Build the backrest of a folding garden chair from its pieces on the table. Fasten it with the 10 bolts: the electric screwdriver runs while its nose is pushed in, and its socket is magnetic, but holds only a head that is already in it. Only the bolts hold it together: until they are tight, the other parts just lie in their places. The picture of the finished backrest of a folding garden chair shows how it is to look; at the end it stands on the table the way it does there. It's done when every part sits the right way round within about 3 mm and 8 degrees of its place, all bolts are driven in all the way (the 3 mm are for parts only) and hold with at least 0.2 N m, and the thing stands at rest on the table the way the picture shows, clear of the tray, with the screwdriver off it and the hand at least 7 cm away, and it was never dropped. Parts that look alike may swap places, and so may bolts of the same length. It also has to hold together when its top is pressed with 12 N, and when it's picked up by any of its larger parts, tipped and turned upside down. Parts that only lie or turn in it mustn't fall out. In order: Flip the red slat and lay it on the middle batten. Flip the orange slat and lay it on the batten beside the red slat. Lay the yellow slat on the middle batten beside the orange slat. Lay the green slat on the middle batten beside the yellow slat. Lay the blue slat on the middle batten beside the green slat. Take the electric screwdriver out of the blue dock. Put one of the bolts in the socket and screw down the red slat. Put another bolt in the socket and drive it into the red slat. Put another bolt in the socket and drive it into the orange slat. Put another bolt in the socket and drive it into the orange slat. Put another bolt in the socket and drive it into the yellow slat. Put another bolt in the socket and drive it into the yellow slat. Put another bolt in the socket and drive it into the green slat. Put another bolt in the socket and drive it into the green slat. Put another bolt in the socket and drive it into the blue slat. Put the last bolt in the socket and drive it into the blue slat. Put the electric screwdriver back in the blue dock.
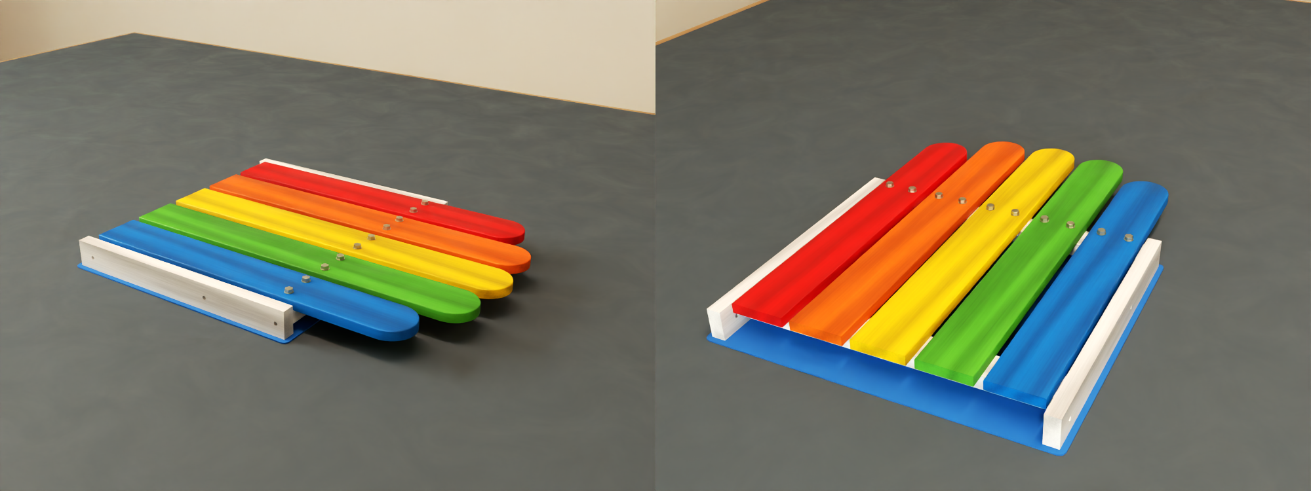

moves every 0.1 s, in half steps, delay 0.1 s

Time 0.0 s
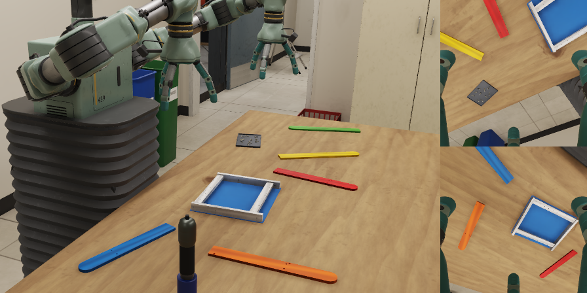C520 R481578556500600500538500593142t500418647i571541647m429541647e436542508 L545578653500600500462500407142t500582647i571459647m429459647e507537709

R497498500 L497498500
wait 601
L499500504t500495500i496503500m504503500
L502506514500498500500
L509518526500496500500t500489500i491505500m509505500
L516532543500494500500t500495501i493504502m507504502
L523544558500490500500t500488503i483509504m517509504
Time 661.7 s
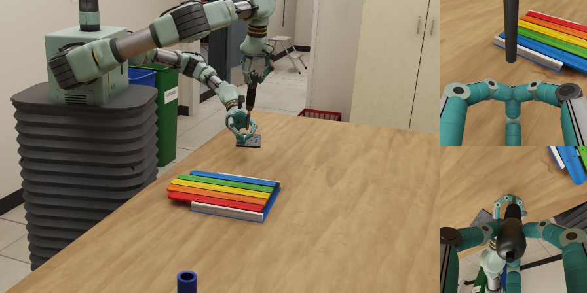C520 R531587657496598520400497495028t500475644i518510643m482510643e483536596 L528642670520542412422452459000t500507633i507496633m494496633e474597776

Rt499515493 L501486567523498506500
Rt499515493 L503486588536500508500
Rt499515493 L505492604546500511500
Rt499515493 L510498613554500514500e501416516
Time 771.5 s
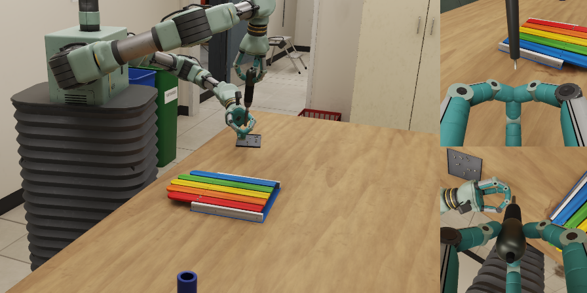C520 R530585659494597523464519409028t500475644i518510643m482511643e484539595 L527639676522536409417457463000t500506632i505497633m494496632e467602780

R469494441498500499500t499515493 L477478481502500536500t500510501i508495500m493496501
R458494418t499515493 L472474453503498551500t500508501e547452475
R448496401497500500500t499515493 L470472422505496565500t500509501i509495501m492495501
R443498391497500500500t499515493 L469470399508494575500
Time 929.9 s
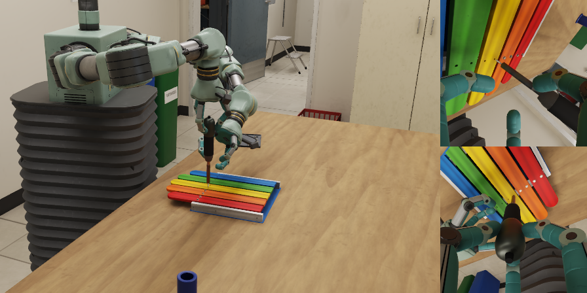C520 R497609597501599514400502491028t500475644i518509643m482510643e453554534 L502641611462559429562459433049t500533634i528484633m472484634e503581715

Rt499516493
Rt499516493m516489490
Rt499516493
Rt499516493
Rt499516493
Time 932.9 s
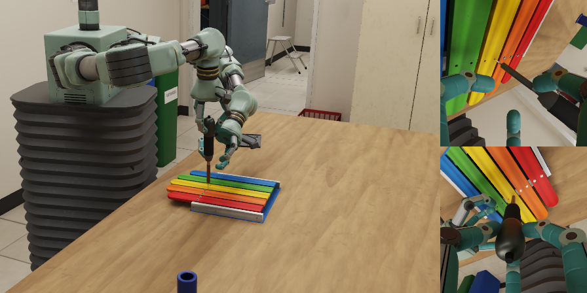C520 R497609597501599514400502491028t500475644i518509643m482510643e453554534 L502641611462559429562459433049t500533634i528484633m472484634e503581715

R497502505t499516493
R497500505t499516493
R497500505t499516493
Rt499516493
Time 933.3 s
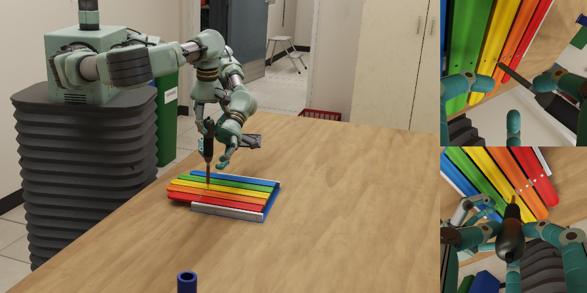C520 R497610598501599514400502491028t500475644i518509643m482510643e453554534 L502641611462559429562459433049t500533634i528484633m472484634e503581715

Rt499516493
Rt499516493
Rt499516493
Rt499516493
Rt499516493
Rt499516493
Rt499516493
Rt499516493
Rt499516493
Rt499516493
Rt499516493
Rt499516493
Rt499516493
Rt499516493
Rt499516493i487492493
Rt499516493
Rt499516493
Rt499516493
Rt499516493
Rt499516493
Rt499516493
Rt499516493
Rt499516493
Rt499516493
Rt499516493
Rt499516493
Rt499516493
Rt499516493
Rt499516493
Rt499516493
Rt499516493
R499498502t499516493
R498498499t499516493
R498496496t499516493
R497496493t499516493m516489490
R497498493t499516492i488491493
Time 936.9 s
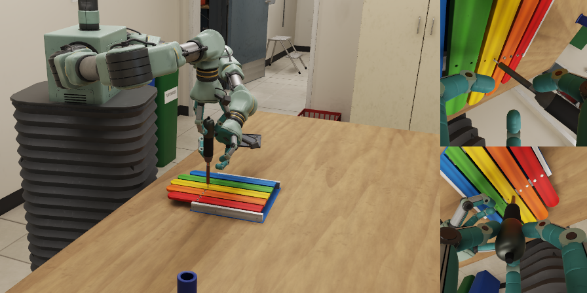C520 R497610597501599514400502491028t500475644i518509643m482510643e453554534 L502641611462559429562459433049t500533634i528484633m472484634e503581715

R497498493t499516492
R497498493t499516493
R497498493t499516493i487492493
R499498492t499516493
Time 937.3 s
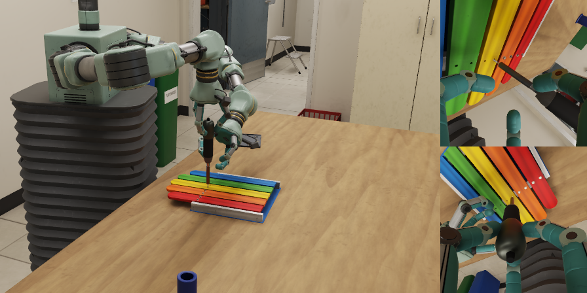C520 R497610596501599514400502491028t500475644i519509643m482510643e452555533 L502641611462559429562459433049t500533634i528484633m472484634e503581715

R499498492t499516493
R499498494t499516493
R497498498t499516493
R498498503t499516493
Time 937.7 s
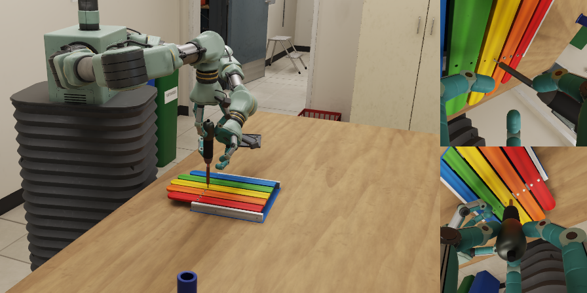C520 R497610594501599514400502491028t500475644i519509644m483510643e451555532 L502641611462559429562459433049t500533634i528484633m472484634e503581715

R497498510496500499500t499516493i486492492m515488491
R499498519493500500500t499516493
R499498526492500501500t499516493
R499498529492500501500t499516493
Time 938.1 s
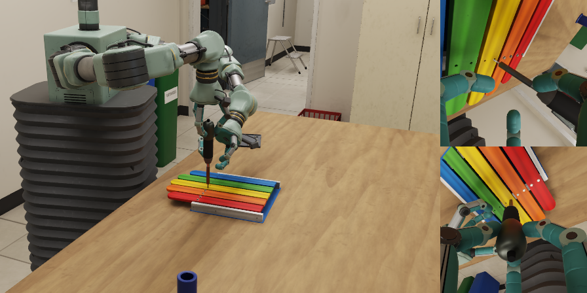C520 R497610595501599511400502491028t500475644i519509644m483510643e453554534 L502641611462559429562459433049t500533634i528484633m472484634e503581715

R498498530490500500500t499516493
R498498530490500500500t499516493
R498498530490500500500t499516493
R499498526493500500500t499516493
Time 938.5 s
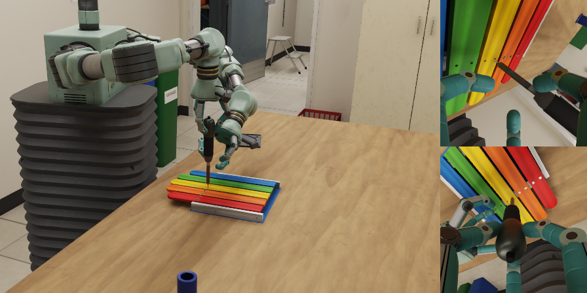C520 R497610600501600506400502491028t500475644i518509643m482510643e458551539 L502641611462559429562459433049t500533634i528484633m472484634e503581715

R498498520t499516493m515488491
R496498512497500500500t499516493
R497498508t499516493
Rt499516493
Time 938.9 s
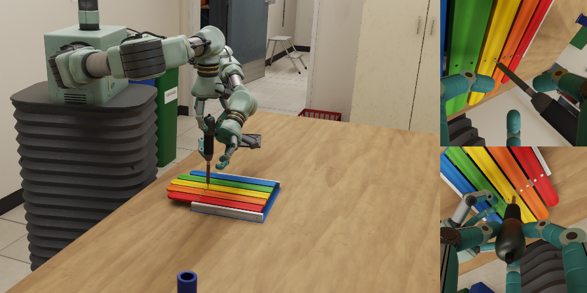C520 R497610603501600503400501491028t500475644i518509643m482510643e460550541 L502641611462559429562459433049t500533634i528484633m472484634e503581715

Rt499516493
Rt499516493
Rt499516493i487492493
Rt499516493
Rt499516493e510538500
Rt499516493
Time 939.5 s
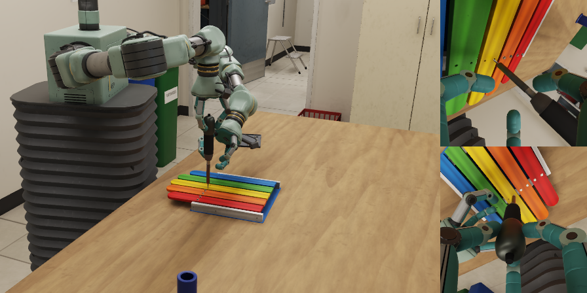C520 R497610603501600503400501491028t500475644i518509643m482510643e461552541 L502641611462559429562459433049t500533634i528484633m472484634e503581715

Rt499516493
Rt499516493
Rt499516493
Rt499516493
Rt499516493
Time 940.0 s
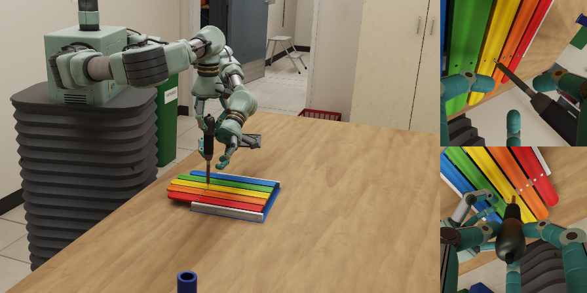C520 R497610603501600503400501491028t500475644i518509643m482510643e461555541 L502641611462559429562459433049t500533634i528484633m472484634e503581715

Rt499516493
Rt499516493
Rt499516493
Rt499516493
Rt499516493
Rt499516493
Rt499516493
Rt499516493
Rt499516493
Rt499516493
Rt499516493
Rt499516493
Rt499516493
Rt499516493
Rt499516493
Rt499516493
Rt499516493
R498498499t499516493
R497498493504500501500t499516493
R498498486510500500500t499516493
R499498477514500500500t499516493
R499498474514502500500t499516493m516487490
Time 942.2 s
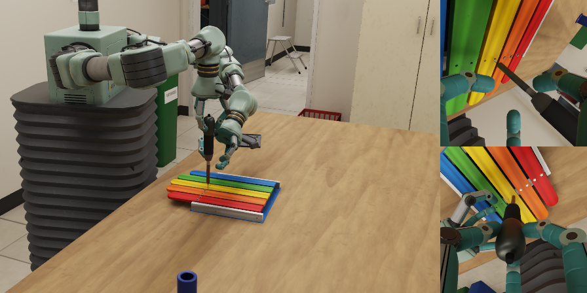C520 R497610602501600506400501491028t500475644i518509643m482510643e458557538 L502641611462559429562459433049t500533634i528484633m472484634e503581715

R501498474512502501500t499516493
R500498480510500500500t499516493
R499496487t499516493m516488490
R497496490503500500500t499516493
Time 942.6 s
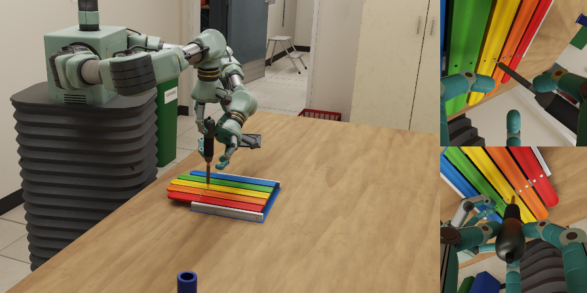C520 R497610597500599514400502491028t500475644i518509643m482510643e454559534 L502641611462559429562459433049t500533634i528484633m472484634e503581715

R497496493t499516493
R497498493t499516493
R499498492t499516493
R499500492t499516493
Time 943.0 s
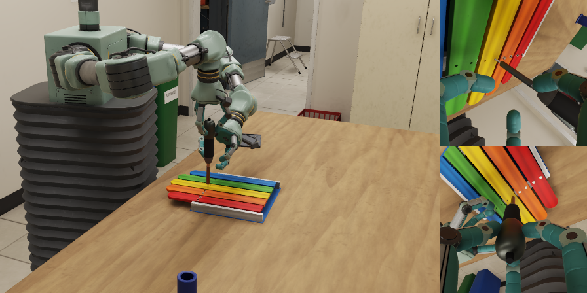C520 R497610595500599515400502491028t500475644i518510643m482510643e453559533 L502641611462559429562459433049t500533634i528484633m472484634e503581715

R499498492t499516493i487492493
R497498493t499516493
R497498493t499516493
R497498493t499516493
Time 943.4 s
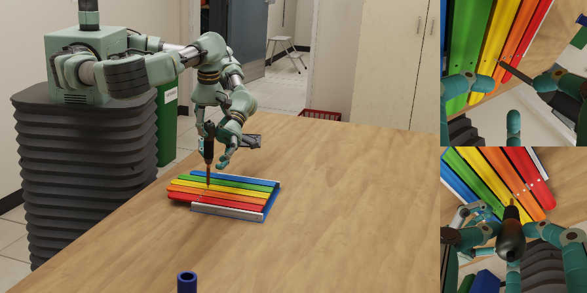C520 R497611594500599515400502491028t500475644i518510643m482510643e451560532 L502641611462559429562459433049t500533634i528484633m472484634e503581715

R498500496t499516493
R498498503497500500500t499516493
R498498513496500499500t499516493
R498498520493500500500t499516493m515488491
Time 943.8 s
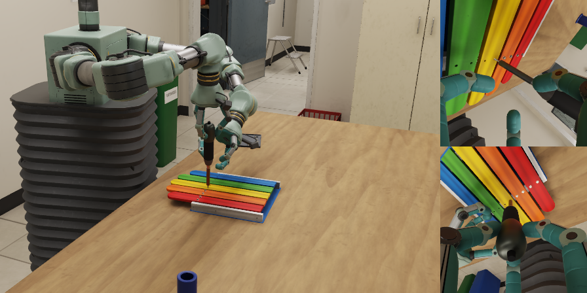C520 R497611593500599514400501491028t500475644i518509644m482510643e452560532 L502641611462559429562459433049t500533634i528484633m472484634e503581715

R497498528491500499500t499516493
R496496529490500500500t499516493
R497496532490500500500t499516493
R498498530490500500500t499516493i486492493
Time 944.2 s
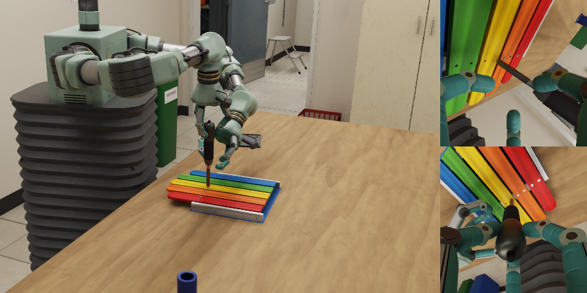C520 R497612596500599510400501491028t500475644i518509644m482510643e455559535 L502641611462559429562459433049t500533634i528484633m472484634e503581715

R498498530491500499500t499516493i486492492
R496500527491500499500t499516493
R497500522t499516493
R497500515496500499500t499516493
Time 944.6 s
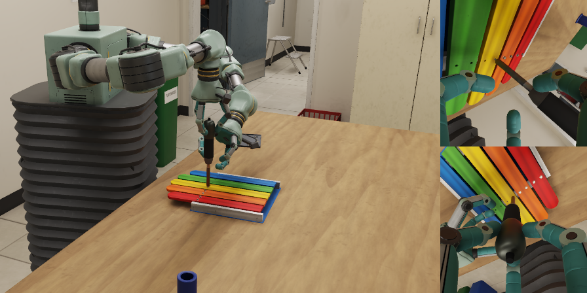C520 R497612602501600504400501491028t500475644i518509643m482510643e461557540 L502641611462559429562459433049t500533634i528484633m472484634e503581715

R499498509t499516493
Rt499516493i487492493
Rt499516493
Rt499516493
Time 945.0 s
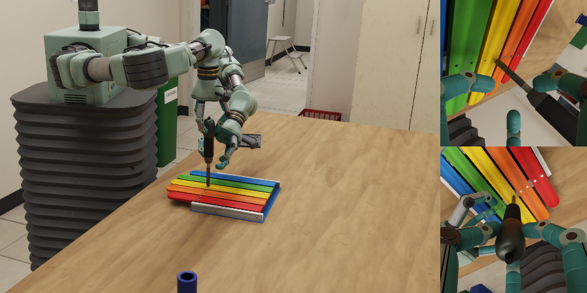C520 R497612603501600502400501491028t500475644i518509643m482510643e462556541 L502641611462559429562459433049t500533634i528484633m472484634e503581715

Rt499516493
Rt499516493m516488490
Rt499516493
Rt499516493e508520503
Rt499516493
Rt499516493
Rt499516493
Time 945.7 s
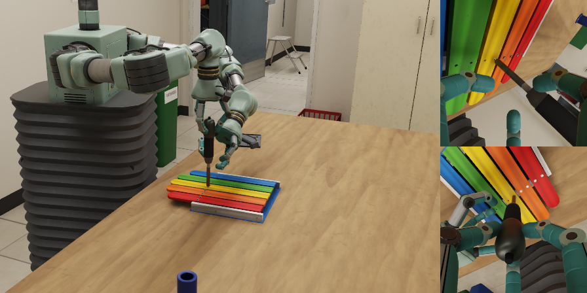C520 R497612603501600503400501491028t500475644i518509643m482510643e462559541 L502641611462559429562459433049t500533634i528484633m472484634e503580715

Rt499516493
Rt499516493
Rt499516493
Rt499516493
Rt499516493
Rt499516493
Rt499516493
Rt499516493
Rt499516493
Rt499516493
Rt499516493
Rt499516493
Rt499516493
Rt499516493
Rt499516493
Rt499516493
Rt499516493i487492494
Rt499516493
Rt499516493
Rt499516493
R499498502497498500500t499516493i487492493 L496494499
R499498502496498502500t499516493 L494488498
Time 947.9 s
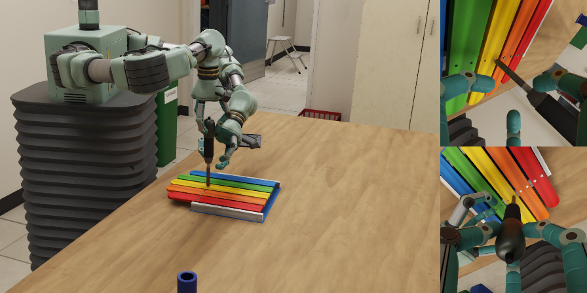C520 R497612603501600502400501491028t500475644i518510643m482510643e462559541 L502641611462559429562459433049t500533634i528484633m472484634e503580715

R498500503495498504500t499516493 L490480493
R498502503495500504500t499516493 L488472489
R498504503t499516493 L486468485
R499508502497500500500t499516493 L487468484
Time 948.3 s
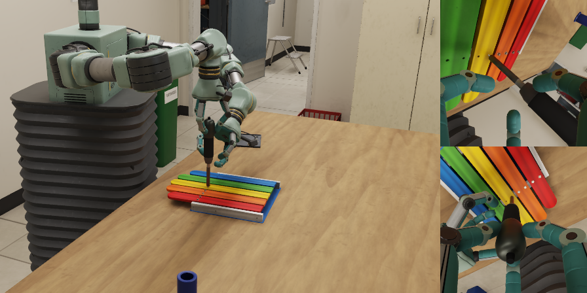C520 R497612603499600499400499490028t500475644i518510643m482510643e464557542 L501637609462559429562459433049t500533634i528484633m472484634e503577714

R499510502t499516493 L487474484
R499512502t499516493 L488478482
Rt499516493 L487486484
Rt499516493 L487492484
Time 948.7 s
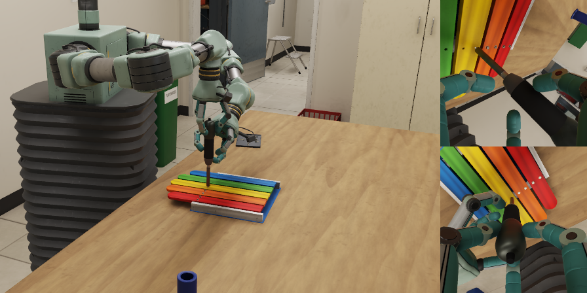C520 R497613603499600499400499490028t500475644i518510643m482510643e464558543 L499633605462559429562459433049t500533634i528484633m472484634e503575711

R497508500t499516493 L489496487
Rt499516493 L493498493
R496508502t499516493
Rt499516493
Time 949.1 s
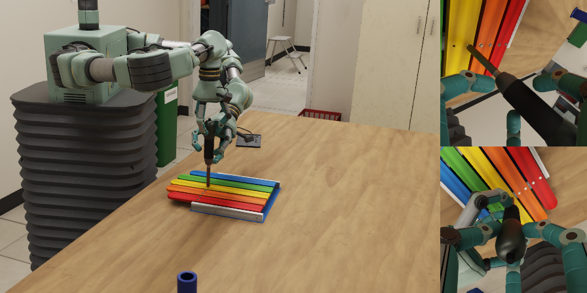C520 R497613603499600499400499490028t500475644i518509643m482510643e464558543 L498633603462559429562459433049t500533634i528484633m472484634e503575710

Rt499516493 Lt500495498i496502499m504502499
R497508500t499516493
Rt499516493 Lt500496499
Rt499516493 Li498501500m502502500
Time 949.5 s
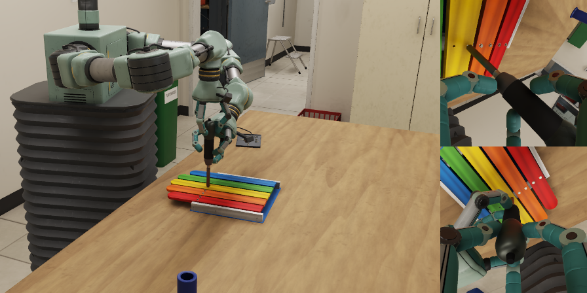C520 R497613603500600499400499490028t500475644i518510643m482510643e464558543 L498633604462559429562459433041t500528632i525486633m475485633e503575710

Rt499516493 Lt500499500
Rt499516493 Lm501501500
Rt499516493 Lt500495500i496503500m505502500
Rt499515493 Lt500499500m505502500
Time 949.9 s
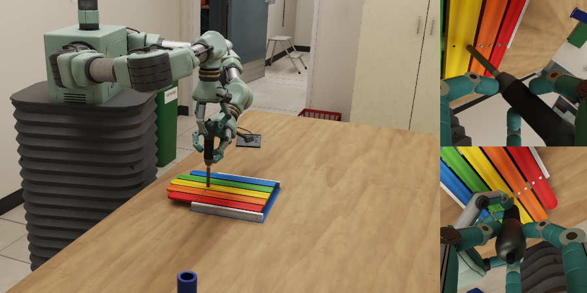C520 R497613603499600499400499490028t500475644i518510643m482510643e464558543 L498633603462559429562459433038t500527633i523487633m477487633e503575710

Rt499515493 Li496503500m505502500
Rt499515493 Lt500498498i497502498m502502498
R497506500t499515493 Lt500492496i490505494m508505494
Rt499515493 Lt500487493i484509488m514508489
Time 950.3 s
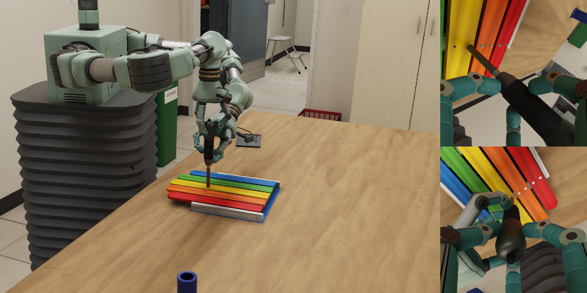C520 R497614603499600499400499490028t500475644i518510643m482510643e464558543 L498634604462559429562459433033t500526632i521488633m481489632e503575710

Rt499515494m516488491 Lt500487493i483510488m515509489
Rt499515494 Lt500488494m514508491
Rt499515494i487491493 Li484509490
Rt499515493 Lt500489494m513508491
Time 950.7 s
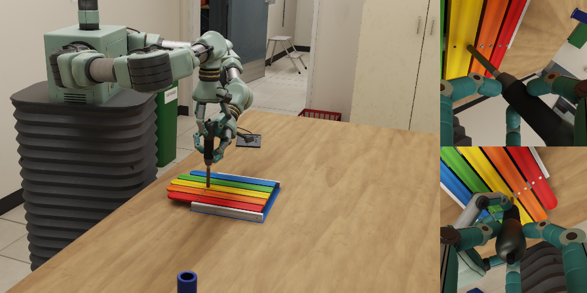C520 R497614603499600499400499490028t500475644i518510643m482510643e464558543 L498634604462559429562459433031t500525632i520488631m482489632e503575710

Rt499515493 Li486508491m512508491
R497506500t499515494 L497498500t500490494i491505496m511508491
Rt499515494 Lt500491494i494503498m511508492
R497508500t499515494 L499498502t500491495i495503500m510508493
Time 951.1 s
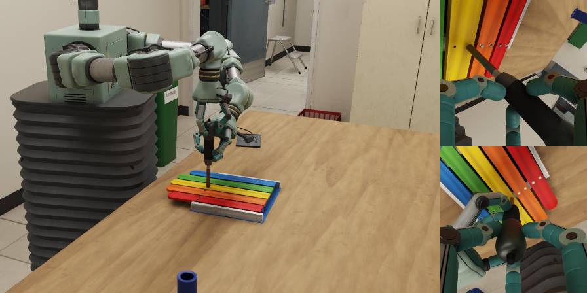C520 R497614603499600499400499490028t500475644i518510643m482510643e464558543 L498634604462559429562460433027t500525632i516491628m482488632e503575710

Rt499515494 Lt500492495i496502501m509508493
Rt499515494 Li497502501
Rt499515494 Lt500493495i498501501m508508493
Rt499515494 Lm507508493
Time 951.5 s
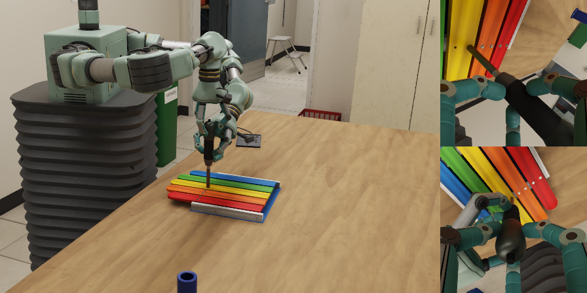C520 R497614603499600499400499490028t500475644i518510643m482510643e464558542 L498634604462559429562460433028t500525632i516491628m482488632e503575710

Rt499515494 L497498500i499501502
Rt499515494m516489491 Li500500503m506508494
R497508500t499515494
Rt499515494 L497496500t500494496
